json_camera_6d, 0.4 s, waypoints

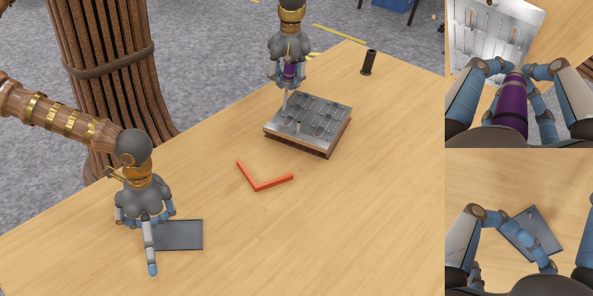R -194 206 1010, -1 74 68, 98 -14 16, 0, tips 0 -12 158, 140 0 163, 0 7 155, -141 0 162. L 206 -215 1238, 5 73 68, -82 42 -39, 18, tips 0 19 177, 24 0 178, 1 -18 177, -15 0 177. Base. Camera 1630, 0 -74 -68
{"right": {"position": [-0.194, 0.206, 1.010], "rotation": [-0.214, -0.664, 0.717, 0.977, -0.137, 0.164], "gripper": 0.000, "thumb": [0.000, -0.012, 0.158], "index": [0.140, 0.000, 0.163], "middle": [0.000, 0.007, 0.155], "ring": [-0.141, 0.000, 0.162]}, "left": {"position": [0.206, -0.215, 1.238], "rotation": [0.573, 0.537, -0.619, -0.818, 0.419, -0.394], "gripper": 0.018, "thumb": [0.000, 0.019, 0.177], "index": [0.024, 0.000, 0.178], "middle": [0.001, -0.018, 0.177], "ring": [-0.015, 0.000, 0.177]}, "base": [0.000, 0.000, 0.000]}

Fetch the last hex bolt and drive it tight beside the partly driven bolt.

{"right": {"position": [-0.185, 0.201, 1.016], "rotation": [-0.640, -0.526, 0.560, 0.769, -0.426, 0.477], "gripper": 0.013, "thumb": [0.000, -0.017, 0.162], "index": [0.146, 0.000, 0.157], "middle": [0.000, 0.016, 0.162], "ring": [-0.146, 0.000, 0.158]}, "left": {"position": [0.206, -0.216, 1.237], "rotation": [0.573, 0.537, -0.619, -0.818, 0.419, -0.394], "gripper": 0.003, "thumb": [0.003, 0.003, 0.167], "index": [-0.013, -0.001, 0.151], "middle": [0.009, 0.005, 0.161], "ring": [-0.006, 0.000, 0.173]}, "base": [0.000, 0.000, 0.000]}
